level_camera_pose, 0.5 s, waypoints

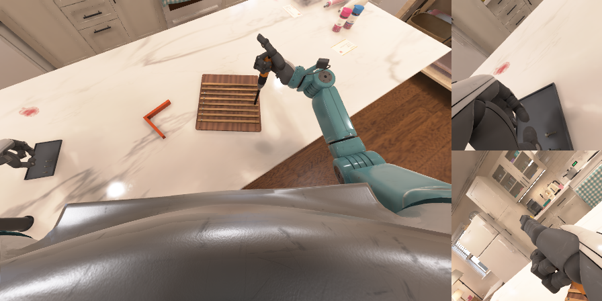R 72 327 402, -94 -6 -33, -32 -5 94, 0, tips 65 95 79, 22 38 59, 5 36 56. L -679 507 175, 0 100 0, 52 0 -85, 3, tips 17 -34 106, 18 -60 108, 6 -43 74. Base. Head -4 68. Camera 549, 0 93 38, 100 0 0
R518582351406494467468495594000t500500500i500500500m500500500 L330627294500600500552500415003t500500500i500500500m500500500 B500500500 E500500

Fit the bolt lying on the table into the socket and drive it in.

R518583351406495467467496594000t499501500i500502499m500503499 Lm500500499
